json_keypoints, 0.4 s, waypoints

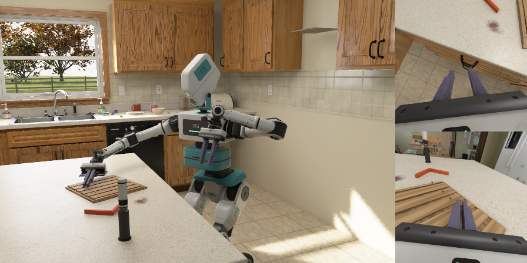R 722 -278 36, 75 56 -35, 59 -80 0, 6. L 419 268 171, 42 0 -91, 0 -100 0, 40. Base. Camera 1758 1255 594, -78 -60 -16, -61 79 -1
{"right": {"points": [631.4, -345.1, 77.4, 714.0, -267.7, 35.7, 729.5, -288.6, 35.7]}, "left": {"points": [368.0, 268.5, 279.7, 418.7, 238.4, 171.0, 418.9, 298.0, 170.9]}, "base": [0.0, 0.0, 0.000]}

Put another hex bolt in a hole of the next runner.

{"right": {"points": [628.2, -347.6, 68.7, 714.5, -271.1, 34.0, 726.4, -287.2, 33.9]}, "left": {"points": [368.1, 268.3, 279.6, 418.8, 238.3, 170.9, 419.0, 297.8, 170.9]}}
